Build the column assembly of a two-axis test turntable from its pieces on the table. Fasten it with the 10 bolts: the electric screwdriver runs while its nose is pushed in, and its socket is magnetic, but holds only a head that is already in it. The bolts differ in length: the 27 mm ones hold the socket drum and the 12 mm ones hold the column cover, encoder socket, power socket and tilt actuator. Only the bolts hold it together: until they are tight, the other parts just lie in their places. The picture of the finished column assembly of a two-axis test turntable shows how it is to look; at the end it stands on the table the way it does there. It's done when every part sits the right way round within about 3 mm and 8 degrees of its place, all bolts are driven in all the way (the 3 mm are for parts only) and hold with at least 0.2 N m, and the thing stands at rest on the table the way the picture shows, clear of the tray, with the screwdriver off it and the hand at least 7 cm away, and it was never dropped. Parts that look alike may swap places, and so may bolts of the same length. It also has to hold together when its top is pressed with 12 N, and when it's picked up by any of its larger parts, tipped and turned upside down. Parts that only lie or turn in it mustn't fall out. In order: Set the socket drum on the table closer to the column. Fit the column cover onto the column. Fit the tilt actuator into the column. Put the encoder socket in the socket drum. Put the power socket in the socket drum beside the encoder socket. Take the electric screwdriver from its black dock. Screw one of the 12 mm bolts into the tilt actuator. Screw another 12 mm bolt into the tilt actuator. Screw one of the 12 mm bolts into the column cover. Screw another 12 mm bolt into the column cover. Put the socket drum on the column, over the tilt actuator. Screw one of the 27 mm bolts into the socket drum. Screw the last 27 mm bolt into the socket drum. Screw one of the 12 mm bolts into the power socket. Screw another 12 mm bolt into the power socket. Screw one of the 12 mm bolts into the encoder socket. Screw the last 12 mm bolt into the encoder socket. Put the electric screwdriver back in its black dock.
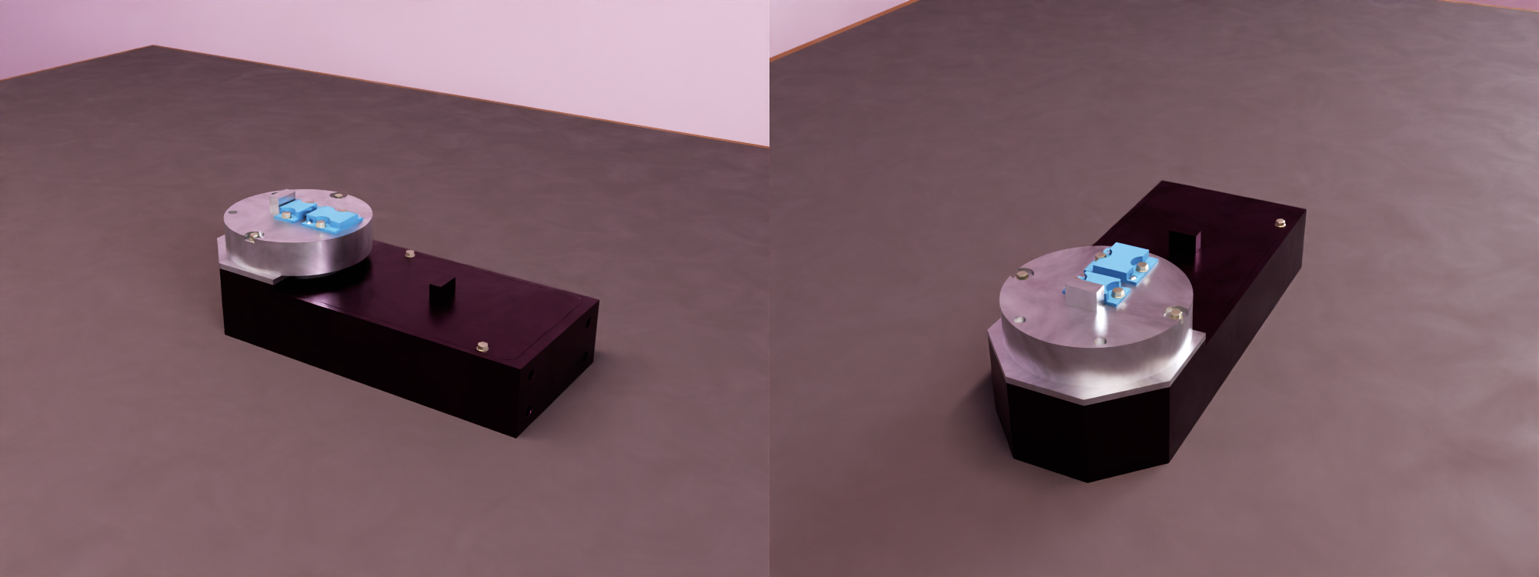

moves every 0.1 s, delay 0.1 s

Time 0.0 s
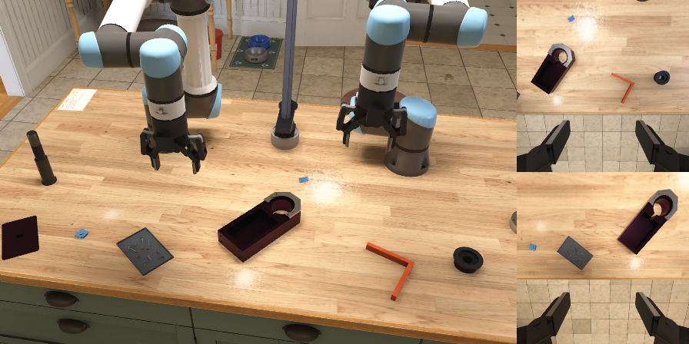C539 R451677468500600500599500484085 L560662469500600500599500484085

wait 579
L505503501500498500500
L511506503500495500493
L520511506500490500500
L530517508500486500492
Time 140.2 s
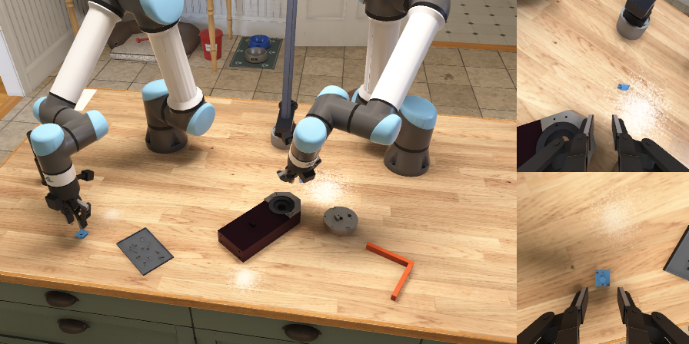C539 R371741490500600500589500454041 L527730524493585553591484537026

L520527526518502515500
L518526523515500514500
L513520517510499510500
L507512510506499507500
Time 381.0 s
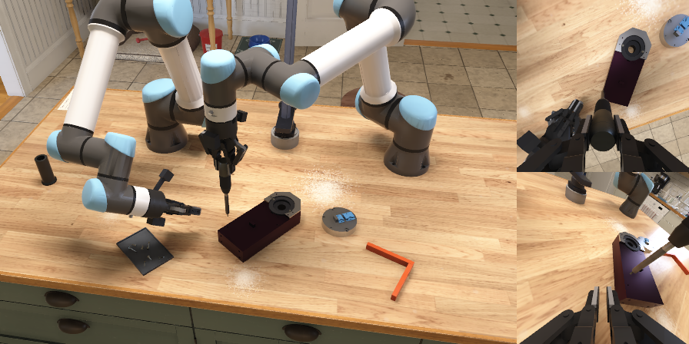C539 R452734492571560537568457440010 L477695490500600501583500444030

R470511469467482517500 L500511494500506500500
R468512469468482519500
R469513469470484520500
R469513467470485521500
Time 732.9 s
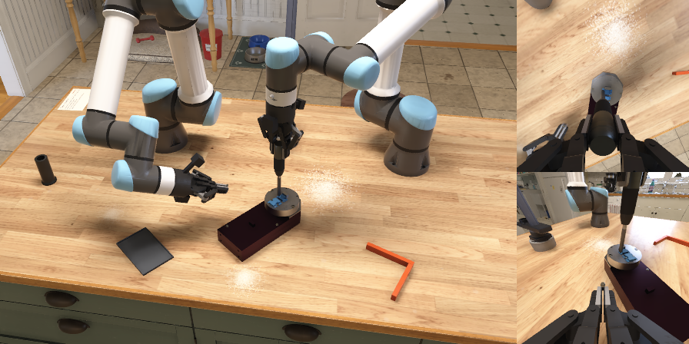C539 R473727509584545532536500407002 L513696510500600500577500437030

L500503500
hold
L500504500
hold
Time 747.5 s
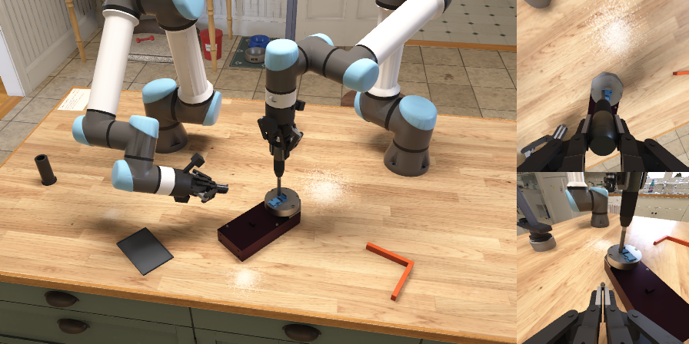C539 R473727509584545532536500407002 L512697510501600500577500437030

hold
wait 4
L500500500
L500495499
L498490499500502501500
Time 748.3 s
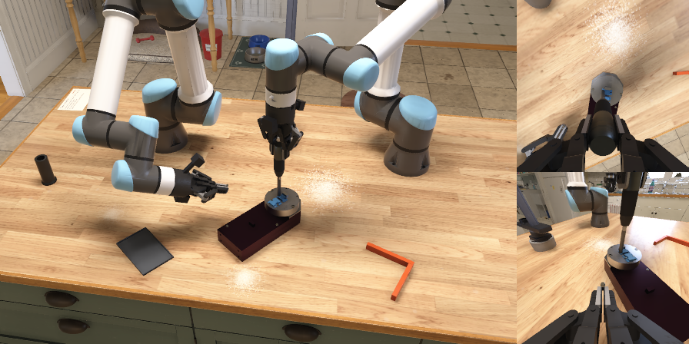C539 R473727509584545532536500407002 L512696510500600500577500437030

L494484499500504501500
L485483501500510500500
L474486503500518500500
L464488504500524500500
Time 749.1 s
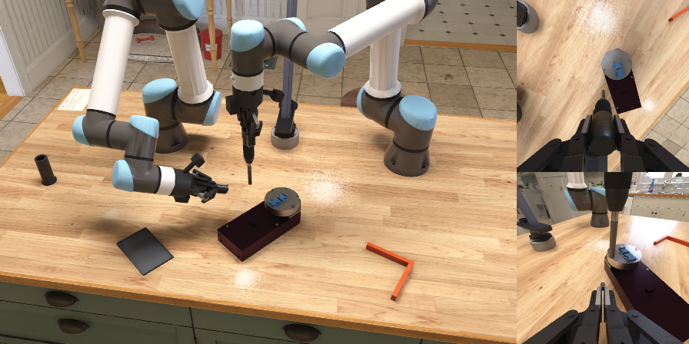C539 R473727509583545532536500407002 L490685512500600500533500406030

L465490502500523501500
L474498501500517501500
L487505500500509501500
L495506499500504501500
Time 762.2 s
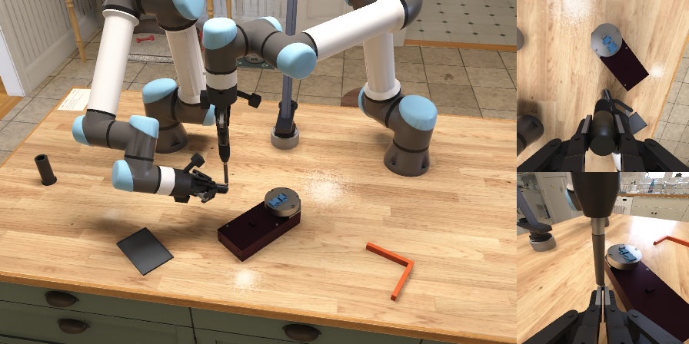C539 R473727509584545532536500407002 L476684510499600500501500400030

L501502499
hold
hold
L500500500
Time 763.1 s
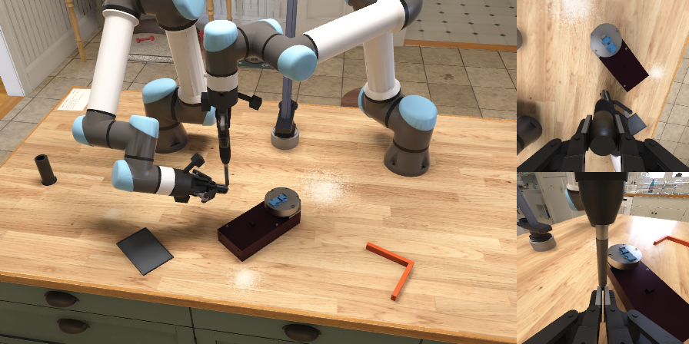C539 R473727509583545532536500407002 L476685510499600500503500400030

L500500499500482500500
L501500499500481501500
L501500499500481501500
L501500500500481500500
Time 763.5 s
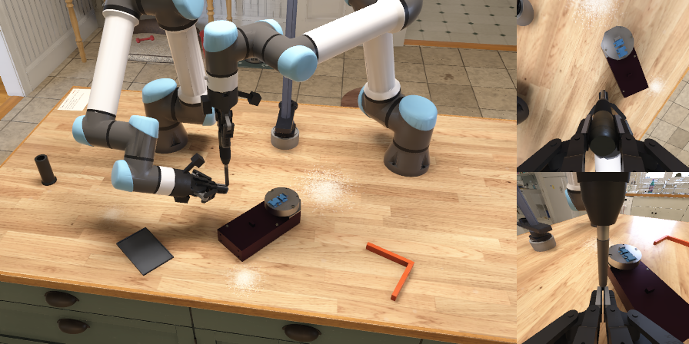C539 R473727509584545532536500407002 L476685510498600500531501405030

L500500501500481500500
L500500502499481500500
L499500501500482500500
L499500500500482500500
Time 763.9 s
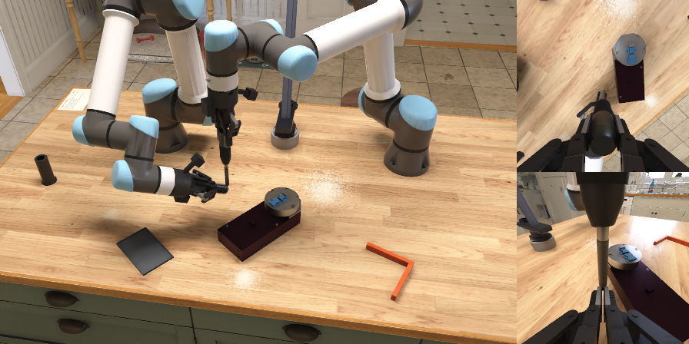C539 R473727509583545532536500407002 L476685510499600499557500418030

L499500500500481500500
L500499500500481501500
L500499499500481501500
L500499499500481500500
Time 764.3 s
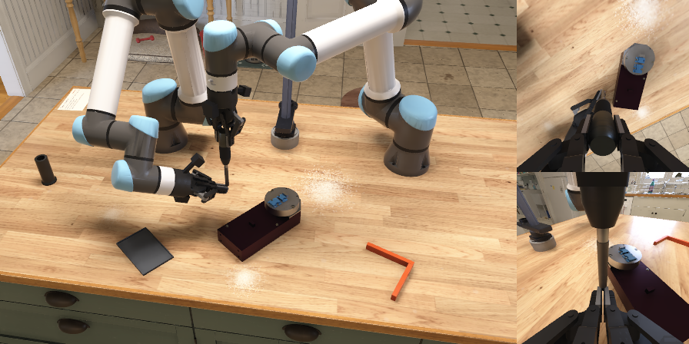C539 R473727509584545532536500407002 L476685510499600499579500438030

L501499499500482500500
L501499500500482500500
L501499501500481500500
L500499501500481500500
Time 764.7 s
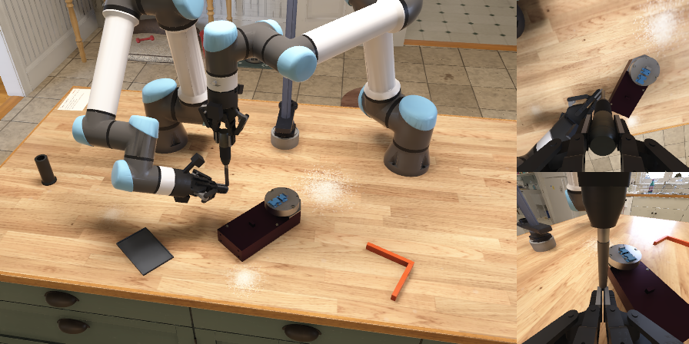C539 R473727509584545532536500407002 L476685510499600499593501463030

L500499501500482500500
R500500500 L499499501500481499500
L500499500500481500500
L500500500500481500500
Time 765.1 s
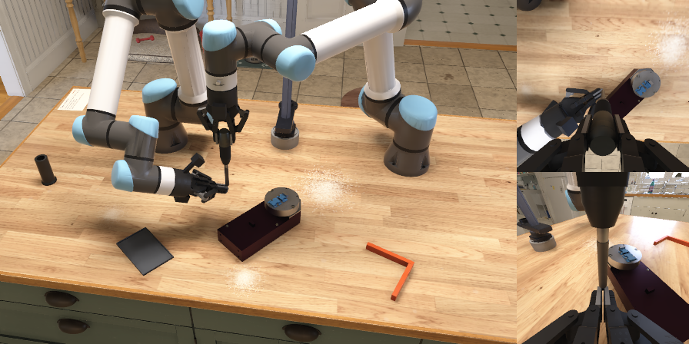C539 R473727509583545532536500407002 L476685510500600498600500492030

L500499500500481500500
L500499500500483500500
L501499500500493500500
L500499500500501500500
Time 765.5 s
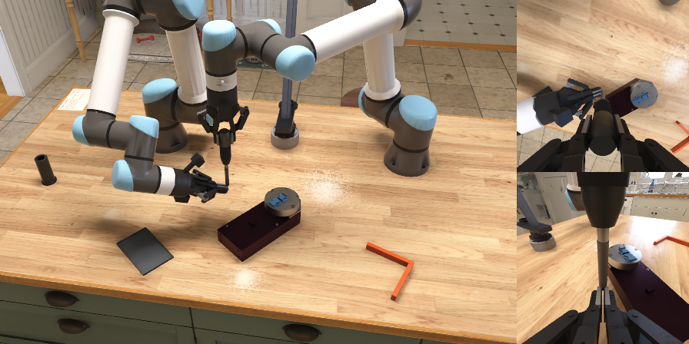C539 R473727509584545532536500407002 L476685510500600499598501517030

L500500500500503499500
hold
hold
hold
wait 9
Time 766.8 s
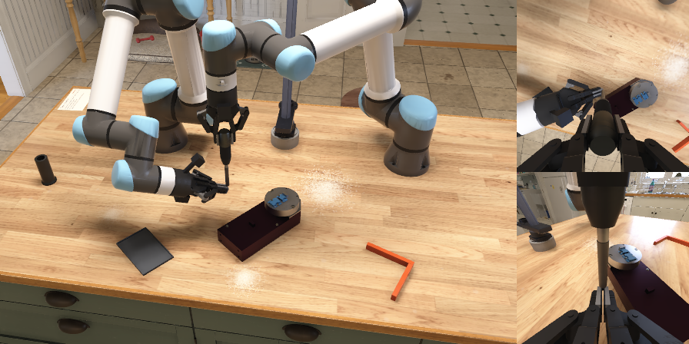C539 R473727509583545532536500407002 L476685510500600499599500514030

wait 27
R500500500500500500514
R500500500500500500504
L500499500
hold
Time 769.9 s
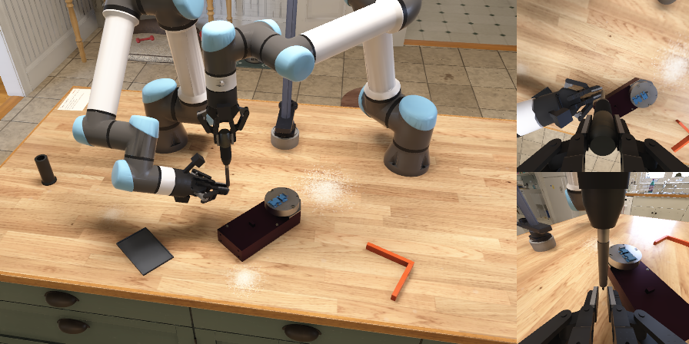C539 R473727509583545532536500407009 L477686510500600499599500514030

R499500500 L500498500
R495498498 L500494500
R489495496500501499510 L503490499500502500500
R481488496501502498500 L513491498500508500500
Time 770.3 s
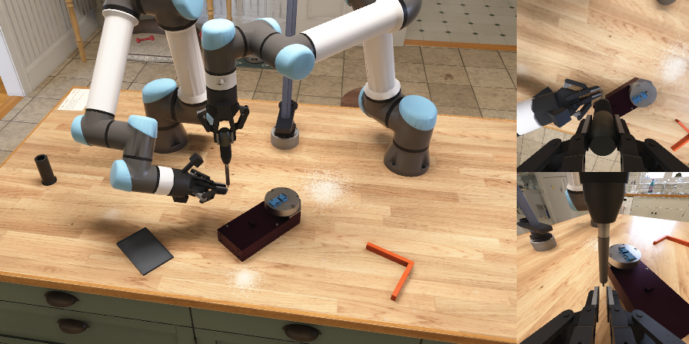C539 R471726508584545532535500407010 L477684510500600499599500514030

R474481498502503497525 L524497498500513500500
R467475499503505495500 L534501497500519501500
R465474501503506493509 L540504496500523500500
R464472501503506493500 L543505495500524499500
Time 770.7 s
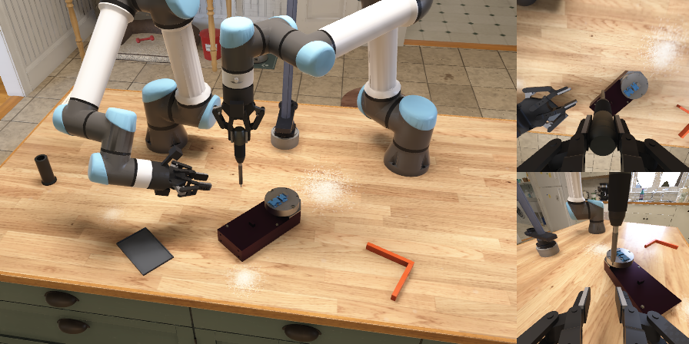C539 R459718507588539527529501404043 L488683509499600499600501490030

R464472501503506492506 L543507495500525499500
R464473501502506492500 L542506496500524500500
R465474501502506492504 L539505497500523500500
R467475501501506491500 L533506497499520499500
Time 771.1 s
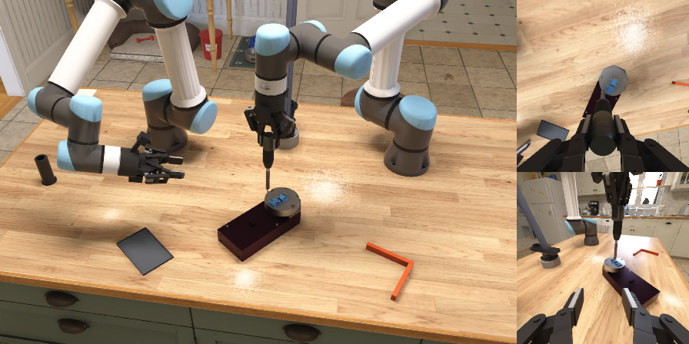C539 R443705508594528518519501402058 L507686507498600499589502454030

R470476501501506492500 L527509497499516499500
R477482500501504494500 L517509497500510499500
R485489500500502495500 L508508498
R493496501 L502504499500501499500
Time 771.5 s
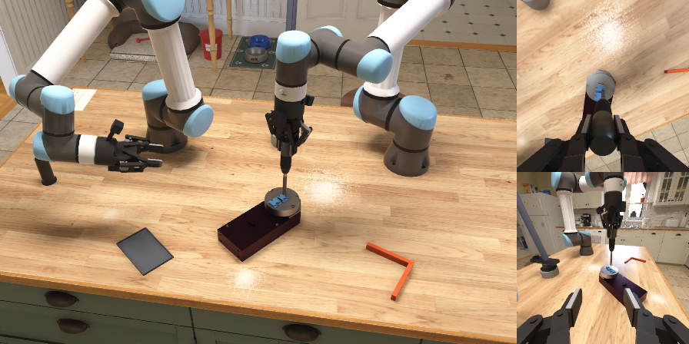C539 R431696508598519510510500401058 L517691506498600499578501437030

hold
hold
L500500500
hold
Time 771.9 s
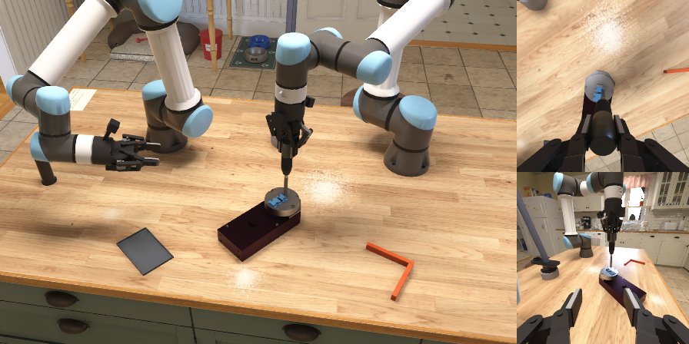C539 R430696508598517510510500401058 L517691506499600499577500436030

hold
hold
hold
hold
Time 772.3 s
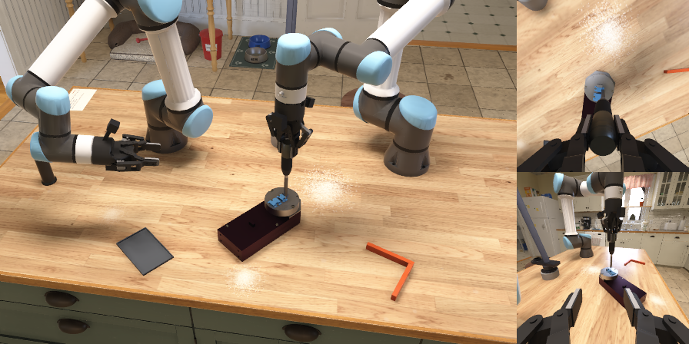C539 R430696508598517510510500401058 L517691506499600499577501437030

hold
hold
hold
hold
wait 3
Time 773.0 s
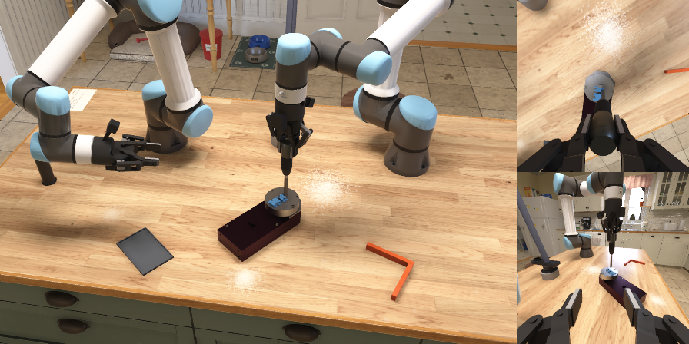C539 R430696508598517510510500401058 L517691506499600499577501437030

hold
hold
hold
hold
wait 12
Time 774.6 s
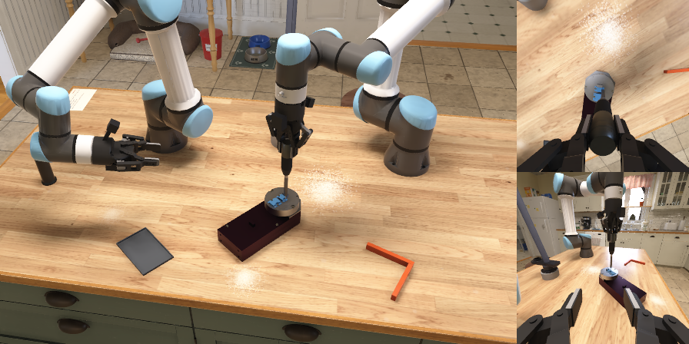C539 R430696508598517510510500401058 L517691506499600499577501437030

hold
hold
hold
hold
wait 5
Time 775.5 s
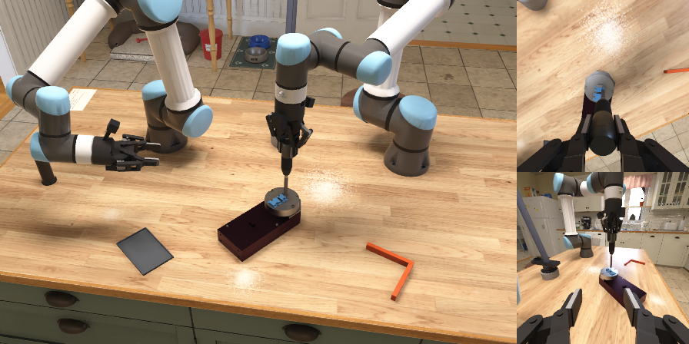C539 R430696508598517510510500401058 L517691506499600499577501437030

hold
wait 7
L500500500
L500502500
L500504500
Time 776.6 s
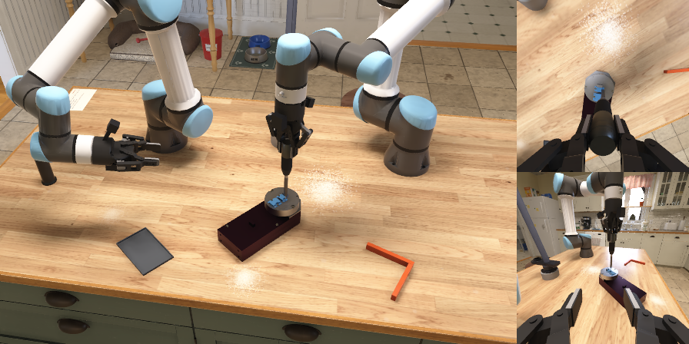C539 R430696508598517510510500401058 L517692506499600499577501437030

L499503500
L499502500
hold
L500501500
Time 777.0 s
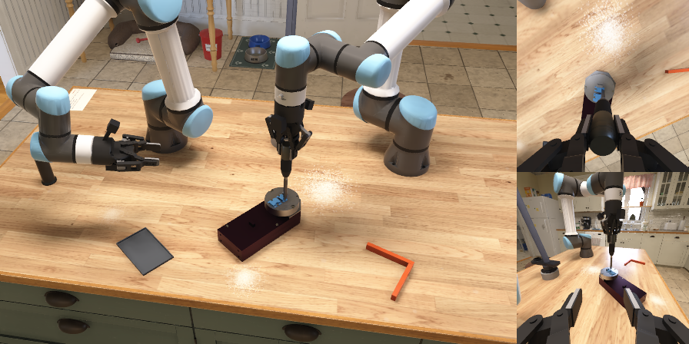C539 R430696508598517510510500401058 L517693506499600499577500437030

L500500499
hold
hold
hold
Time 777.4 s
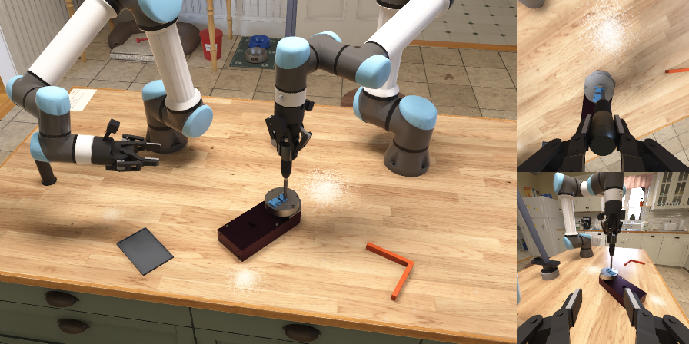C539 R430696508598517510510500401058 L517693505499600499577501437030

L500499501
L499499501
L499500500
L499500498
L501500498
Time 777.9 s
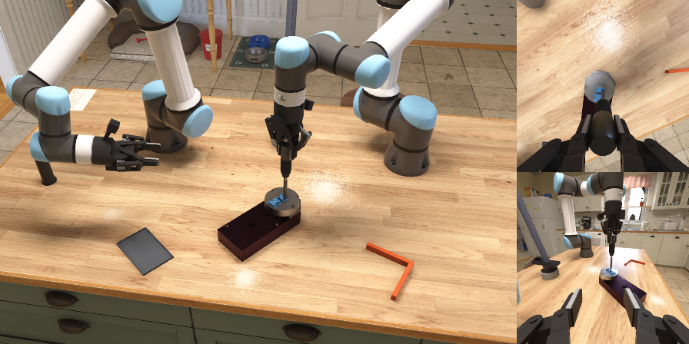C539 R430696508598517510510500401058 L517694505499600499577500437030

L502500499
L502500501
L501499502
L499499502
